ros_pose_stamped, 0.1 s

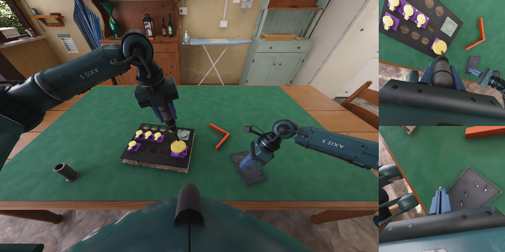R 376 -224 58, -14 44 -89, 87 -37 -32, 2. L 437 72 267, 6 -19 -98, 15 -97 20, 35. Base. Head 0 44. Camera 112 0 539, 72 0 -70, 0 -100 0
right_pose: {position: {x: 0.3763, y: -0.2238, z: 0.0582}, orientation: {x: -0.825, y: -0.513, z: -0.059, w: 0.229}}
right_gripper: {position: 0.0019}
left_pose: {position: {x: 0.4374, y: 0.0721, z: 0.2665}, orientation: {x: 0.992, y: 0.079, z: 0.021, w: 0.098}}
left_gripper: {position: 0.0349}
base: {forward: 0.0000, left: 0.0000, turn_left: 0.000}
head: {pan: 0.001, tilt: 0.769}

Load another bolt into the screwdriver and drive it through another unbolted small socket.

right_pose: {position: {x: 0.3743, y: -0.2100, z: 0.0624}, orientation: {x: -0.755, y: -0.590, z: -0.107, w: 0.265}}
right_gripper: {position: 0.0000}
left_pose: {position: {x: 0.4117, y: 0.0241, z: 0.2660}, orientation: {x: 0.989, y: 0.064, z: 0.028, w: 0.133}}
left_gripper: {position: 0.0255}
